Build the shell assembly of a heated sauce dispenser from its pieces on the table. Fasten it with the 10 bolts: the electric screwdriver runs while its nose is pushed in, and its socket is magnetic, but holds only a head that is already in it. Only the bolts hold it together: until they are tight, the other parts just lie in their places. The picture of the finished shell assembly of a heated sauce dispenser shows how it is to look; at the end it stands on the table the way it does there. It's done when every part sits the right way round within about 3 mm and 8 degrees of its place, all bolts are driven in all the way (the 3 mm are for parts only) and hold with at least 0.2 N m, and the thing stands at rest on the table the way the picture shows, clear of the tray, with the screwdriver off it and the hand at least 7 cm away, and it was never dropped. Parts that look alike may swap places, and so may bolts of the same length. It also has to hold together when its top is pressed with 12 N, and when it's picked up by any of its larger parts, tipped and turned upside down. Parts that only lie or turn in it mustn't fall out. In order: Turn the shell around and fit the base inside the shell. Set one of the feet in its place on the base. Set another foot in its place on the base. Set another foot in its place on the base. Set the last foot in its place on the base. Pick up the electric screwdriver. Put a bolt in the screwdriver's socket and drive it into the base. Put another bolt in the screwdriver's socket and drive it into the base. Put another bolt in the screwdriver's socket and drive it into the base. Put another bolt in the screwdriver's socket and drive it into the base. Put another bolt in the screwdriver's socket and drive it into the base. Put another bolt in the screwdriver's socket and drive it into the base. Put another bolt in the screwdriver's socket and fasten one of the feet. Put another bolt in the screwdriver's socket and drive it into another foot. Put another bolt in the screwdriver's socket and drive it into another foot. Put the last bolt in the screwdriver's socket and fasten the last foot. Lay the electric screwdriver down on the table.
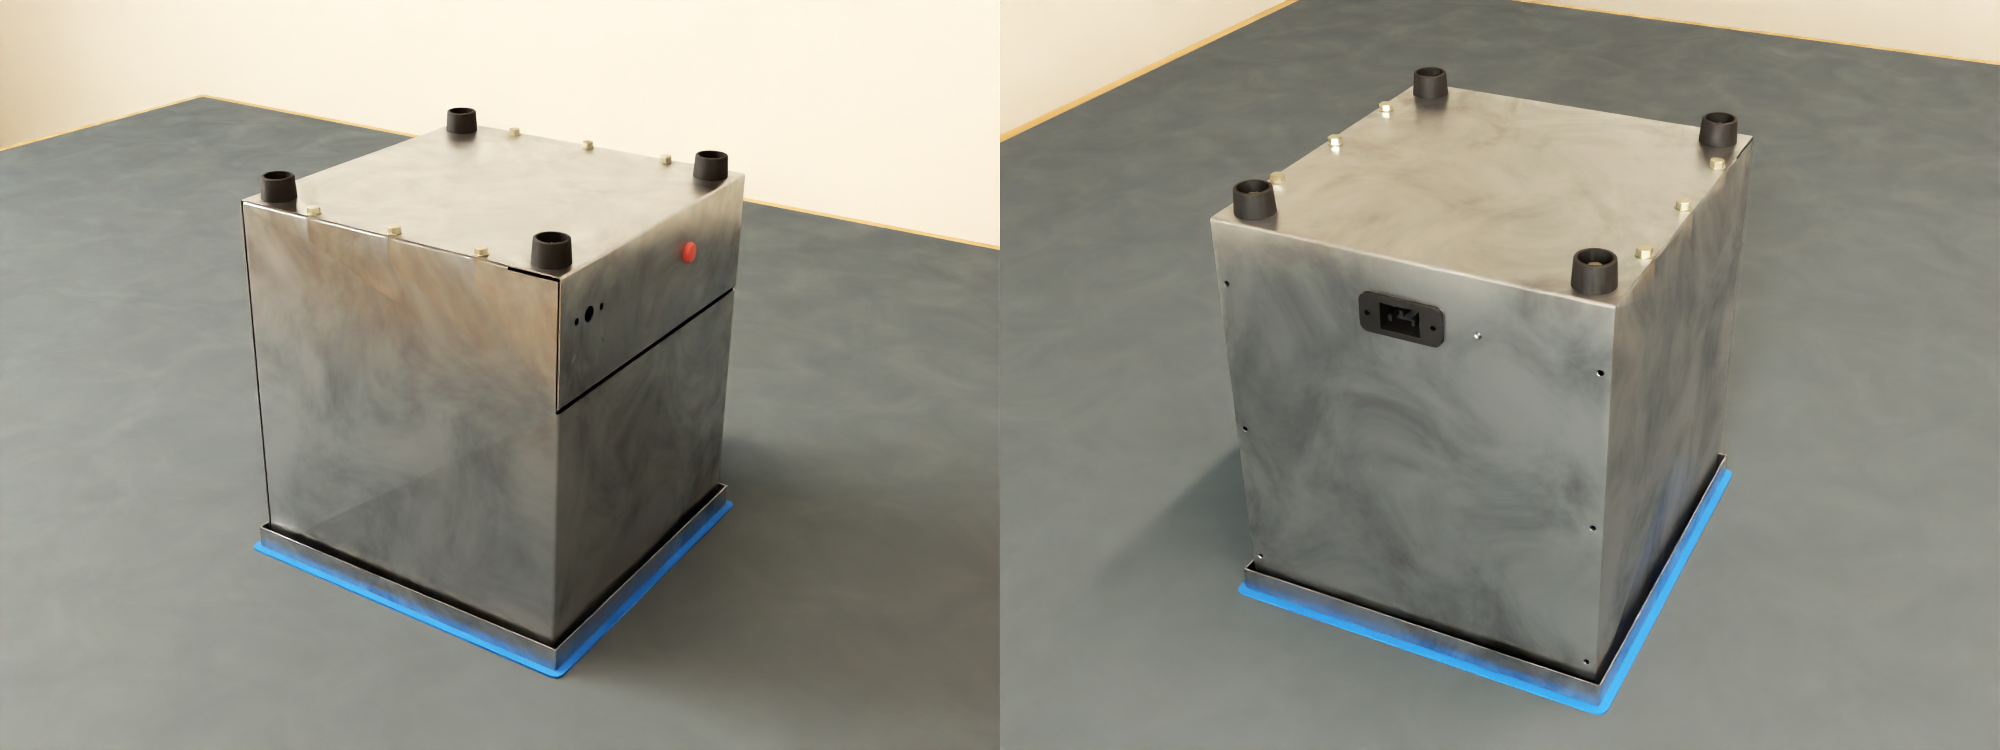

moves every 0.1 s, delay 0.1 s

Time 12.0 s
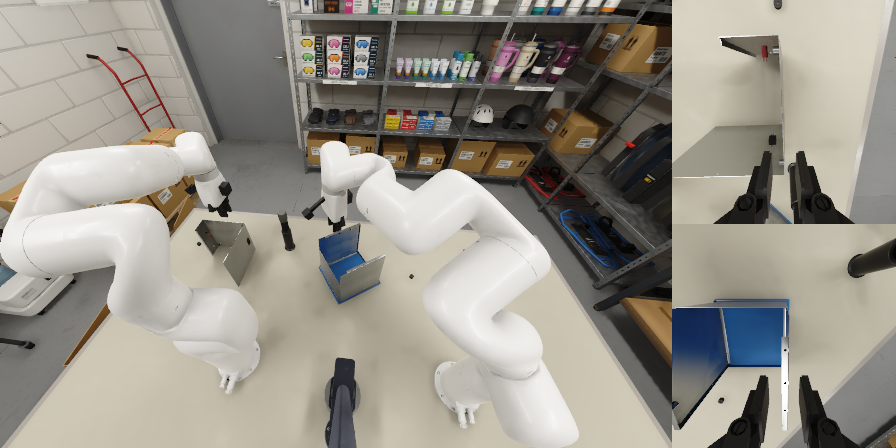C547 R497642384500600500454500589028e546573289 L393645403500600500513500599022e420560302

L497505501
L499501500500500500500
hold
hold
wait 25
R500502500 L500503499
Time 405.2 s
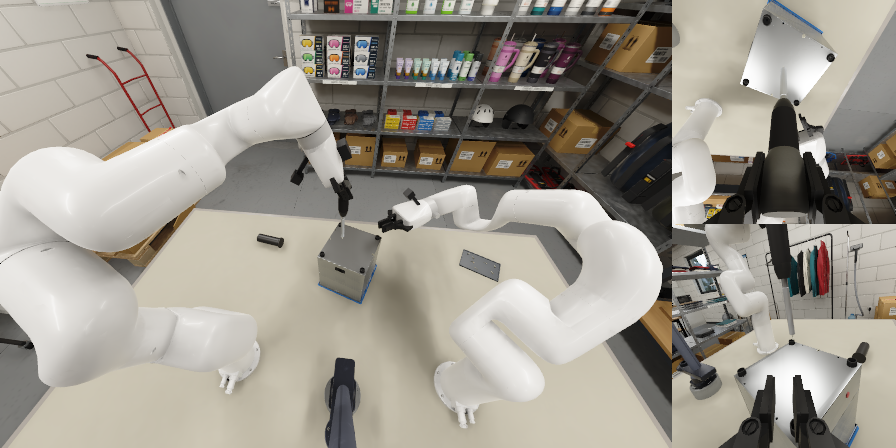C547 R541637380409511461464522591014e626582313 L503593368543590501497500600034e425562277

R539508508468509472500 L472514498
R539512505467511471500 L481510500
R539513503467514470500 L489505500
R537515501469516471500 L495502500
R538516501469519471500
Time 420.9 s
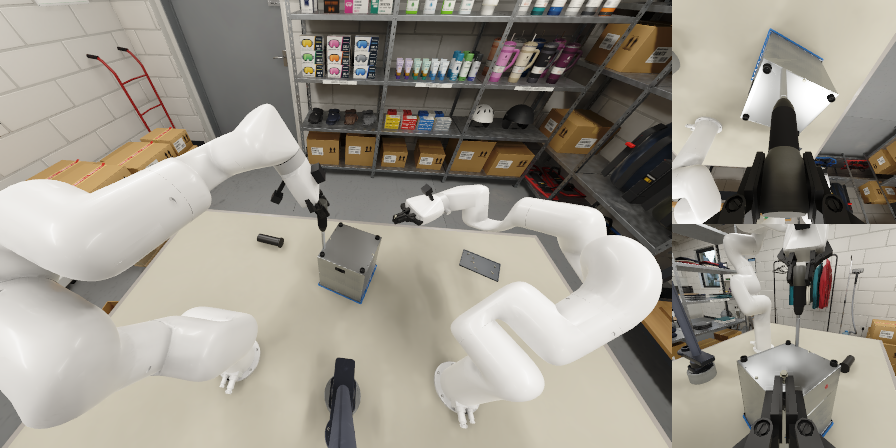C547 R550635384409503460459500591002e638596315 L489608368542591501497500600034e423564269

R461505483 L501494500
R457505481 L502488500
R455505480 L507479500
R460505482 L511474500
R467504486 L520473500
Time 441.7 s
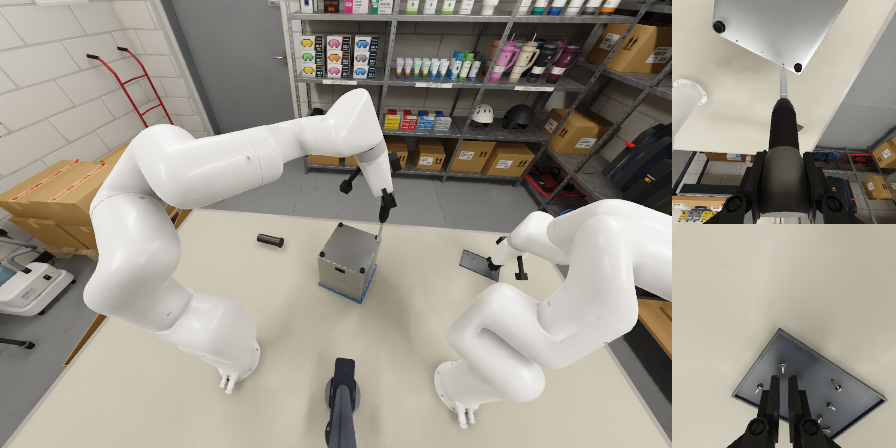C547 R657694375500600505400500494008e613569303 L536603371542591501497500600034e432560298

R501506500 L500502500
R500505499 L500502500
R500504500 L499502500
R500502500
L500500499
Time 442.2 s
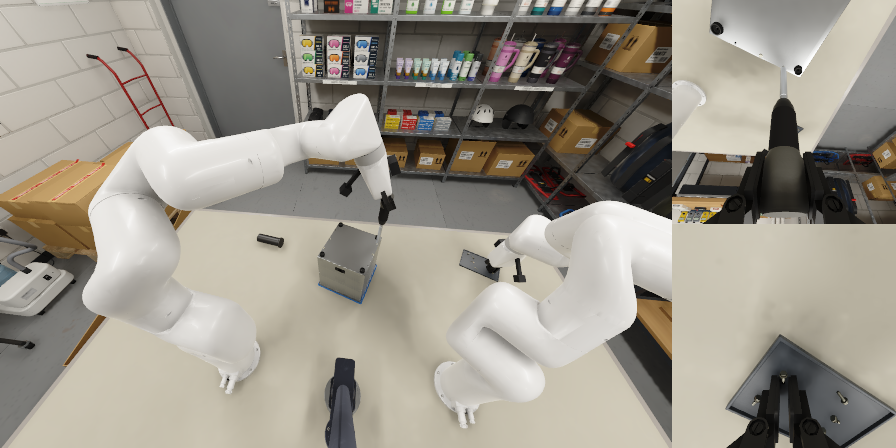C547 R658697375499600505400500493008e614570304 L536605372542591501497500600034e432560298

hold
L502499500
hold
L500499501
L499499501
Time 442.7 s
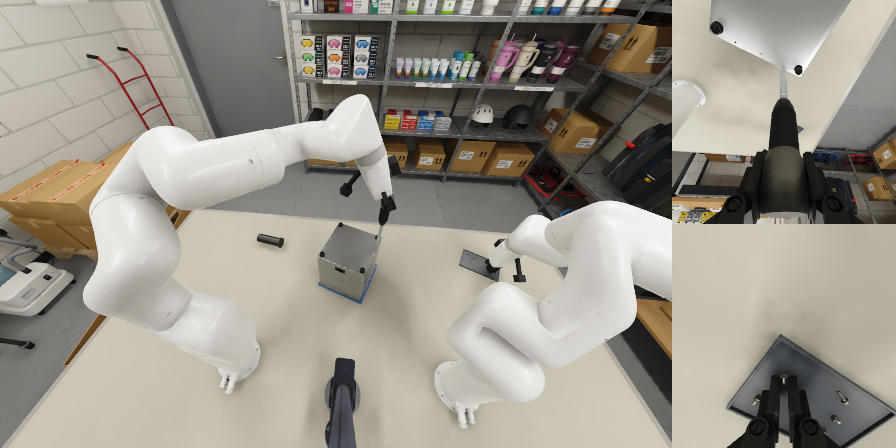C547 R658697375500600505400500493008e614570304 L536605372542591501497500600034e432560299

hold
L499500500
hold
L500501499
hold
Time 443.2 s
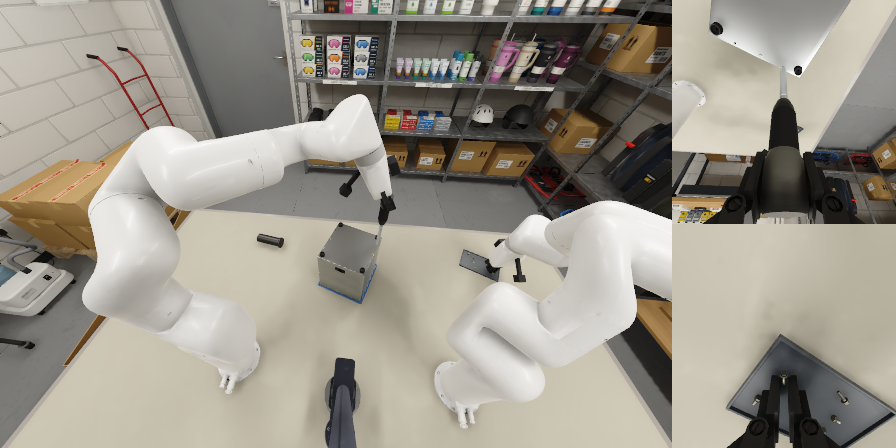C547 R658697375500600505400500493008e614570304 L536605372542591501497500600034e432560298

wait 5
R500502500500500500495
L500501500
L500502500
L500503500
hold
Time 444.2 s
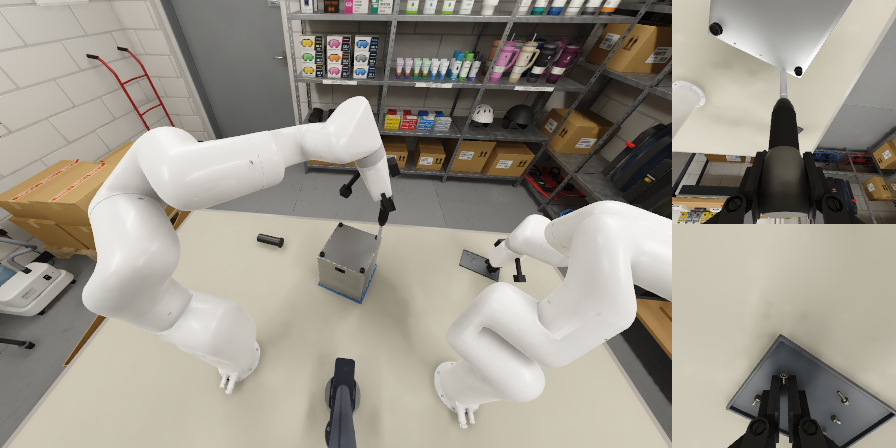C547 R658697375500600505400500493003e614570305 L536606372542591501497500600034e432560298

L499500500
hold
L499500499
R499500500500500500506 L500499499
R499498500 L501499499
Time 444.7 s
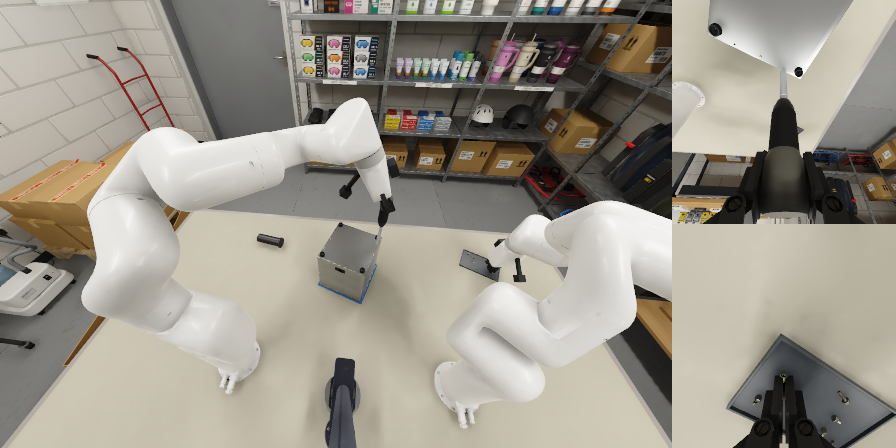C547 R658697375500600505400500493002e614570305 L536606371543590501497500600034e432560298

R500494500 L502499500
R501489500
R501487500 L500499501
R500487500 L499499502
R500489500 L498499502
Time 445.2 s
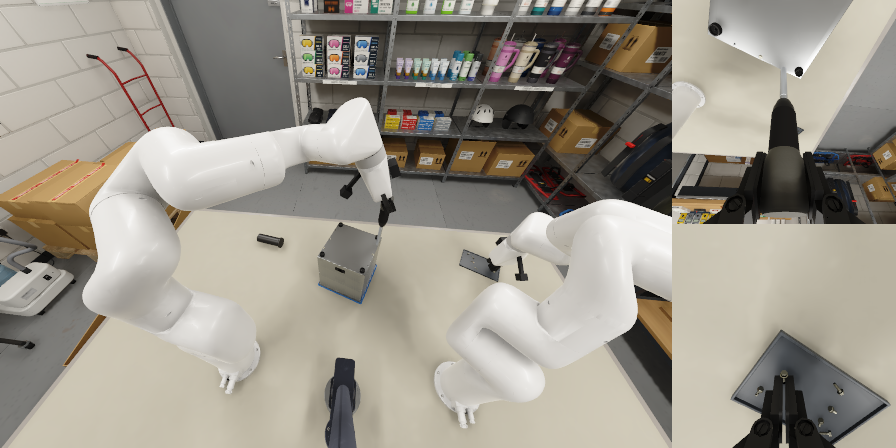C547 R658693375500600505400500493002e612569303 L536606371542591501497500600034e432560298

R500492500 L498499500
R500495500
L500500499
L501500500
L501500500
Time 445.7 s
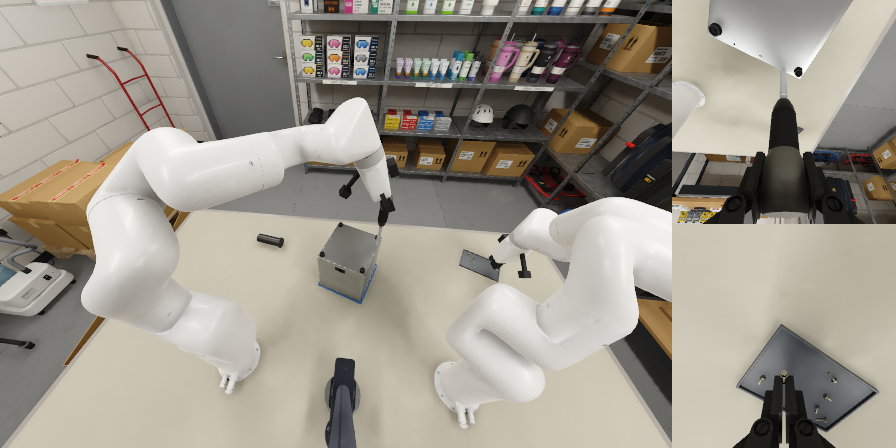C547 R658690375500600505400500493002e611568301 L535606372543590501497500600034e432560298

hold
hold
hold
hold
L500500500
L500501500
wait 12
R499497500
R498492500 L500502500
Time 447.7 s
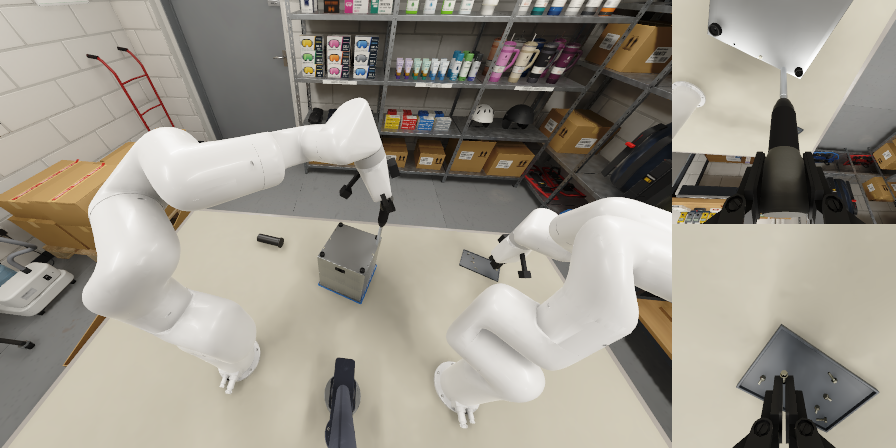C547 R658690375500600505400500493002e611568301 L536606372542591501497500600034e432560298

R496484501 L500503500
R490476502 L500504500
R483469504 L500505500
R473467506 L500506500
R465469507
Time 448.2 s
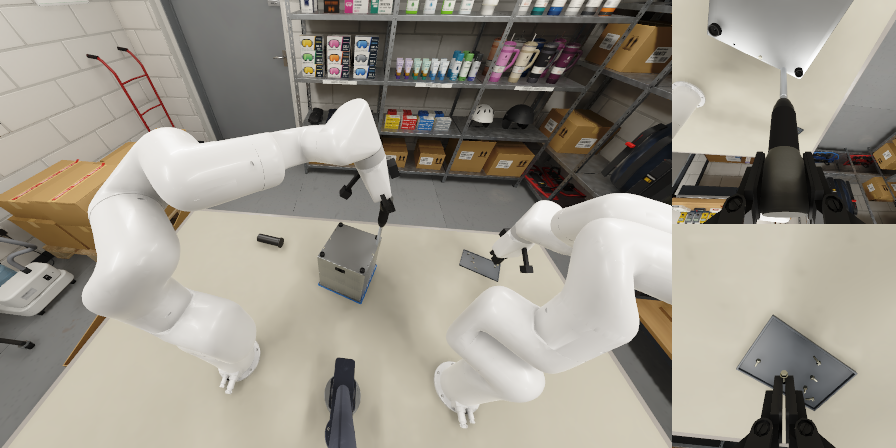C547 R654680376500600506400500493002e605565297 L536607372542591501497500600034e432560298

R457472508 L500505500
R455475508499498501500
R456479508499494502500 L500505500
R460481507499487504500 L500505500
R462483507499478506500
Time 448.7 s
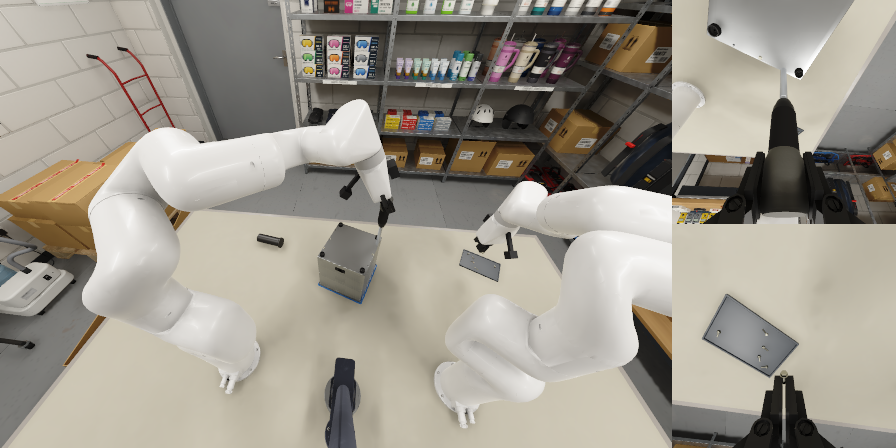C547 R633666380499600505401500490002e593561289 L536607372542591501497500600034e432560298

R467485506499470508500 L500505500
R470487505499462510500
R475489504500458512500
R478490504502457514500 L500505500
R480491504504458515500
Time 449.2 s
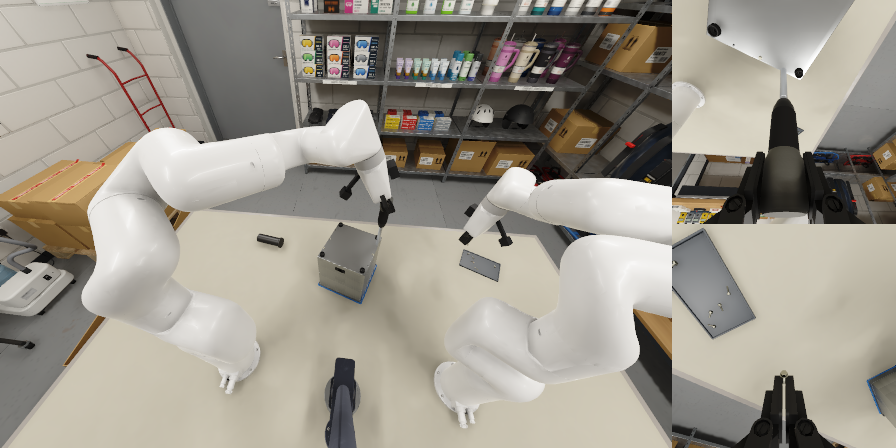C547 R616659382484599499422486438002e591561289 L536607372542591501497500600034e432560298

R479490504506458515500
R478491503508458516500 L500505500
R478490504510458517500
R479491503511459518500
R479490504513460519500e515505512 L500505500
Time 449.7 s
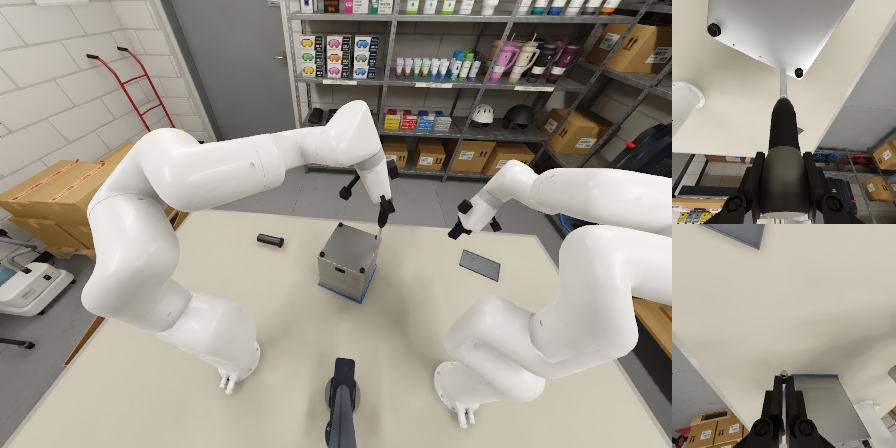C547 R604654384462592489490485402002e595562295 L536607372542591501497500600034e432560298

R480491503515462519500
R479491503517463520500 L500505500
R478490504518464521500
R479491503519464522500
R479490504521466522500 L500505500
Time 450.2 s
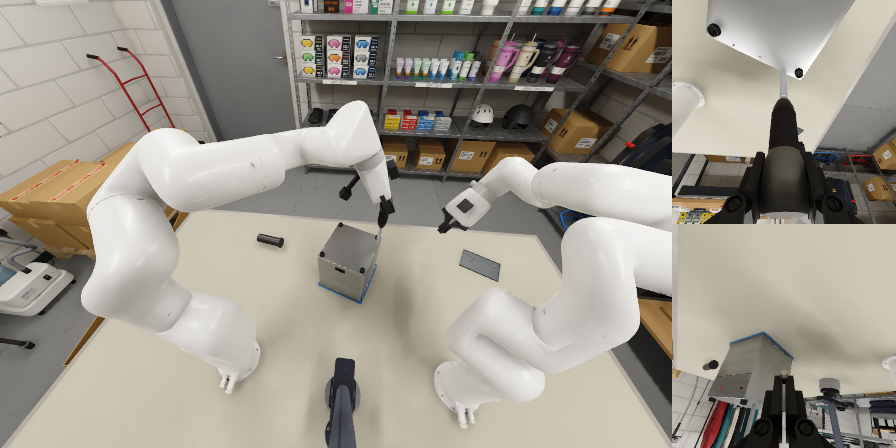C547 R593648385443580480556520419002e602565301 L536608372543591501497500600034e432560298

R478490503523468523500
R479489504525469524500
R479490504526471525500 L500506500
R478490504526472525500
R478490504527474525500
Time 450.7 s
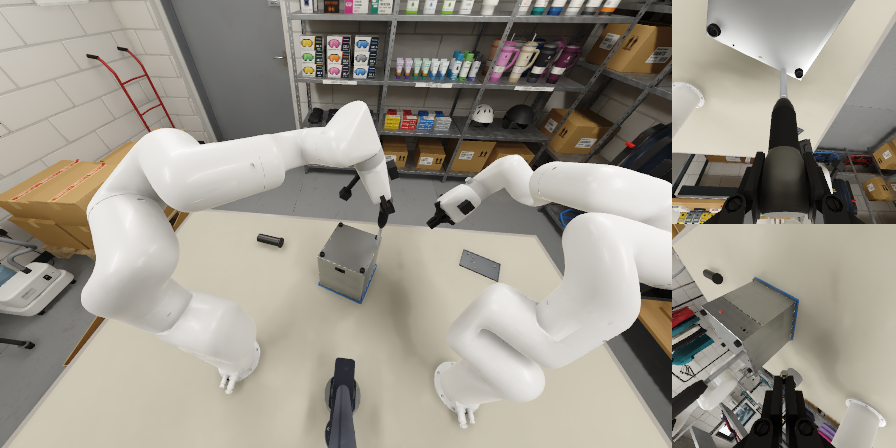C547 R582643387427563472568570478002e608569306 L536608371543590501497500600034e432560298

R479490503529476526500e518512509
R477491502530478527500
R478491502531480528500
R478490501531482527500
R478492500532483528500
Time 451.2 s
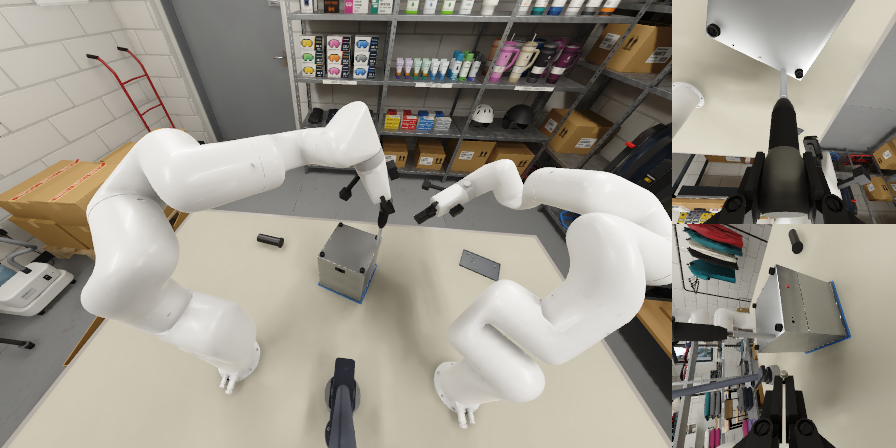C547 R570638389416542466526587543002e617575311 L536608371543590501497500600034e432560298

R476493498533485528500
R477496497533488528500 L500506500
R477496495535490529500
R479498494532492528500
R482499494529494525500
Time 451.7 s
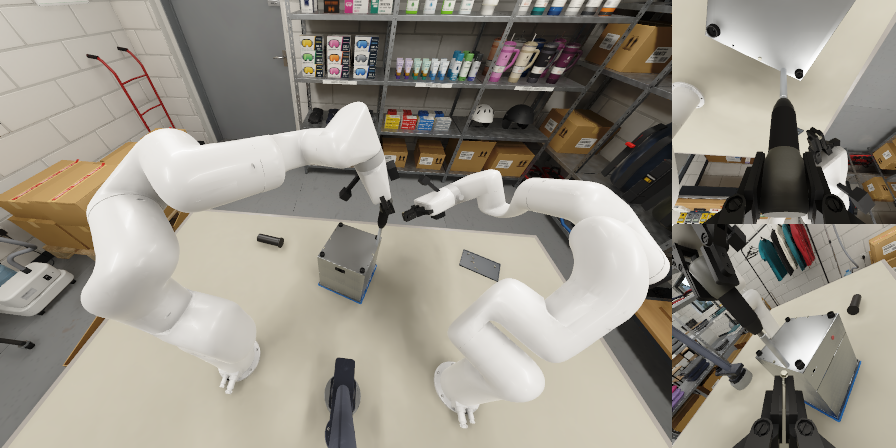C547 R558635388410518461473546585002e624582315 L536608371543590501497500600034e432560298

R485500495523496520500
R490500497516498514500
R494500498509499508500
R498501499504500503500
hold
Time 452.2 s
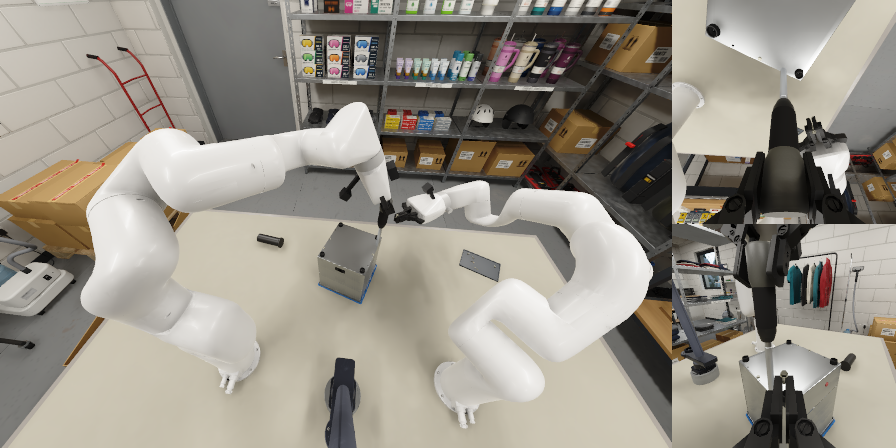C547 R551634385409503459459501591002e629588317 L536608371543590501497500600034e432560298

hold
hold
hold
hold
hold
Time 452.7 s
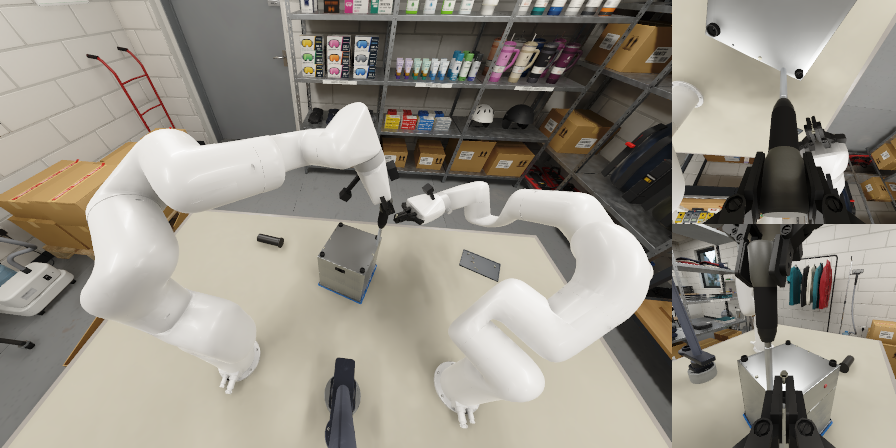C547 R551634385409503459459500591002e629588317 L536608371543590502496500600034e432560298

hold
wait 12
L500506500
hold
L500506501
hold
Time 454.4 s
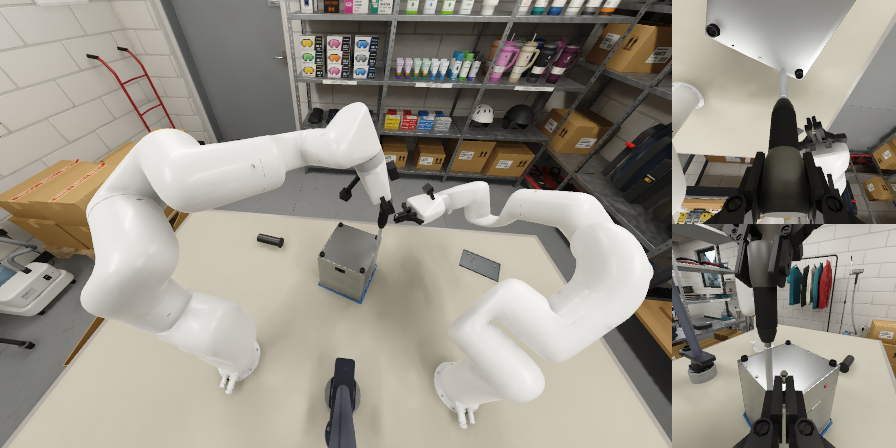C547 R551634385409503459459500591002e629588317 L536608371543590502497500600034e432560298

hold
hold
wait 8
L500502500
L500497500
L500495500
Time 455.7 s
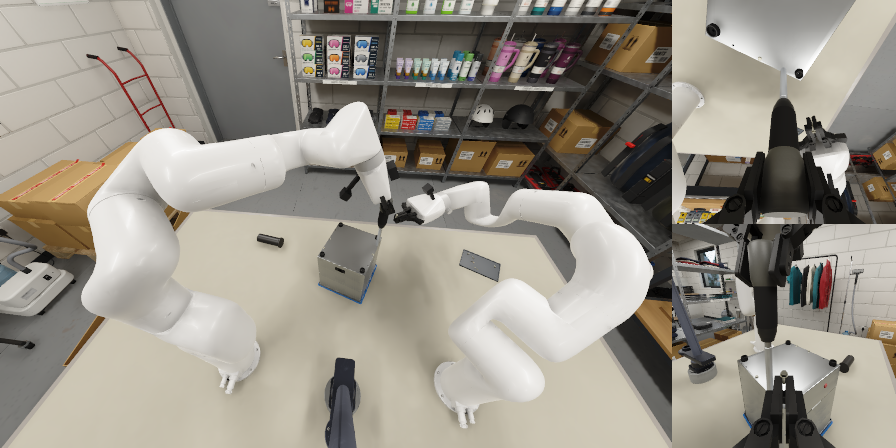C547 R551634385409503459459500591002e629588317 L536608372543591501497500600034e432560298

L500495500
hold
hold
hold
hold
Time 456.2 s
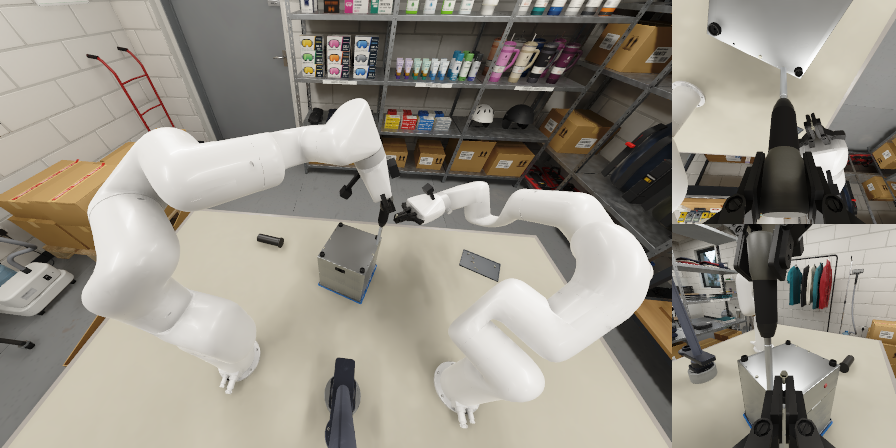C547 R551634385409503459459500591002e629588317 L536606372542591501497500600034e432560298

hold
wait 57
L500498500
L500496500
L500494500
L499494500
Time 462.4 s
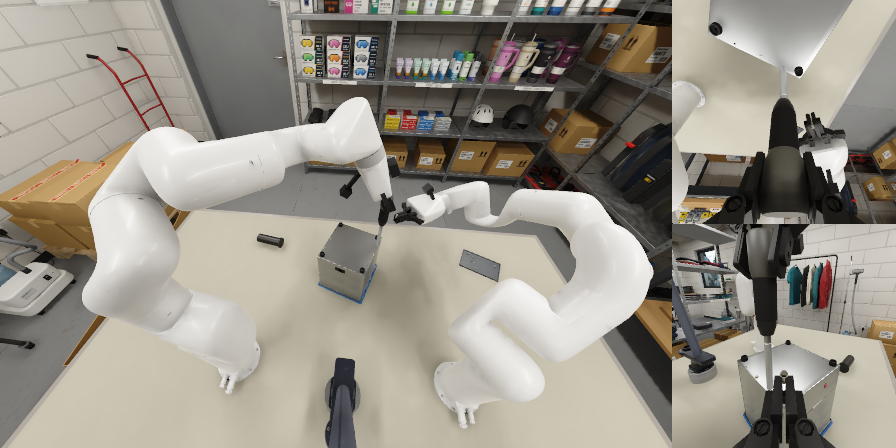C547 R551634385409503459459500591002e629588317 L536606371542591501497500600034e432560298

L499493500
L500493500
L500494500
L500497500
hold
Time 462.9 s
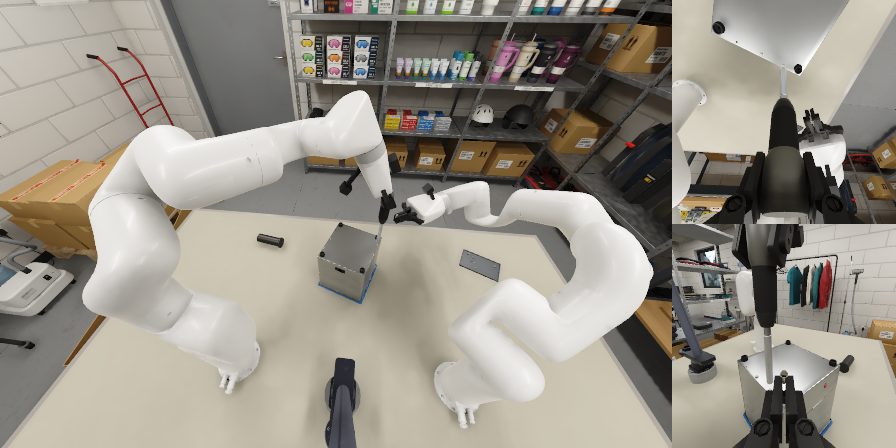C547 R551634385409503459459500591002e629588317 L536603371542591501497500600034e432560298

hold
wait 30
L500501500
L500503500
L500506500
L500508500
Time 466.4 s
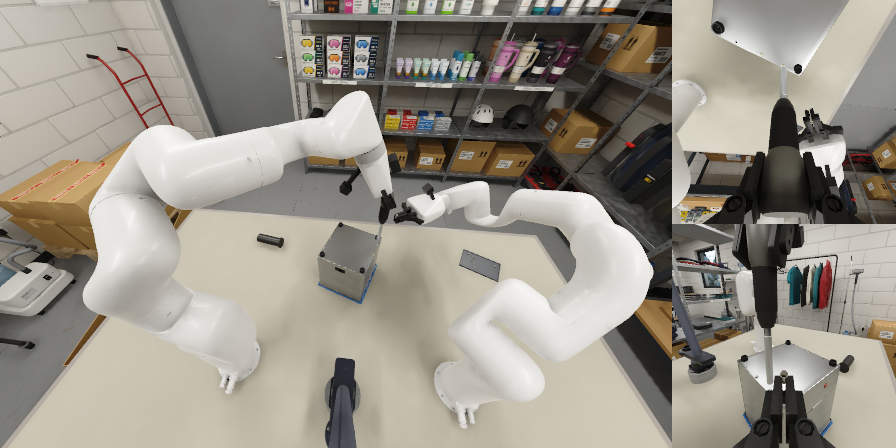C547 R551634385409503459459500591002e629588317 L536603372542591501497500600034e432560298

L500507500
L500505500
L500504500
L500505499
L500503500
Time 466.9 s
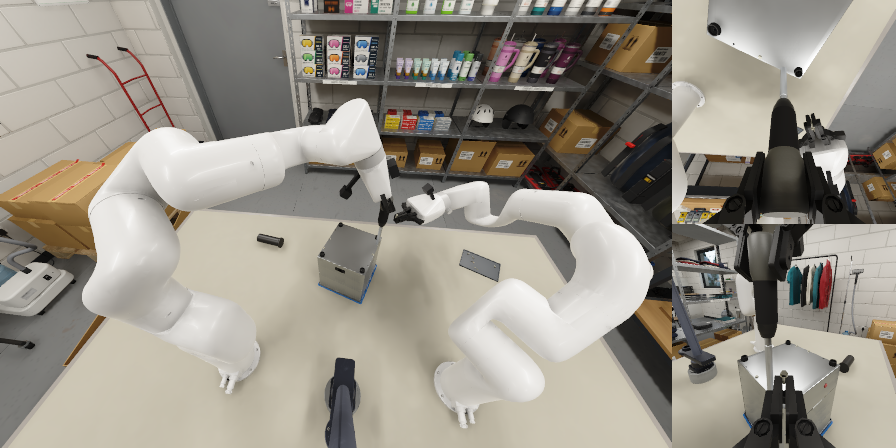C547 R551634385409503459459500591002e629588317 L536607372542591501497500600034e432560298

L500502500
L500503500
L499504501
hold
L499504500
hold
